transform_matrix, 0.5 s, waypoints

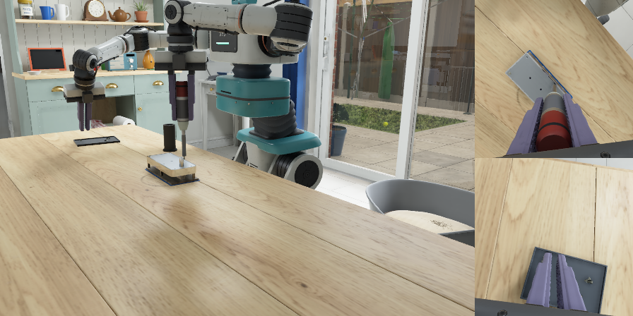R 565 -294 815, 3 -39 -92, -99 -13 3, 9. L 382 257 924, 0 0 -100, -89 45 0, 31. Base. Camera 763 1348 1112, -43 -87 -26, -90 44 0
right matrix: 0.134 -0.991 0.028 0.565 -0.910 -0.134 -0.392 -0.294 0.392 0.027 -0.920 0.815; gripper: 0.009
left matrix: -0.451 -0.892 -0.002 0.382 -0.892 0.451 -0.003 0.257 0.004 0.001 -1.000 0.924; gripper: 0.031
base: 0.000 0.000 0.000

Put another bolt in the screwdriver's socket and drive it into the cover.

right matrix: 0.111 -0.992 0.058 0.582 -0.867 -0.125 -0.482 -0.303 0.485 0.003 -0.874 0.790; gripper: 0.010
left matrix: -0.452 -0.892 -0.002 0.382 -0.892 0.452 -0.003 0.257 0.004 0.001 -1.000 0.925; gripper: 0.000
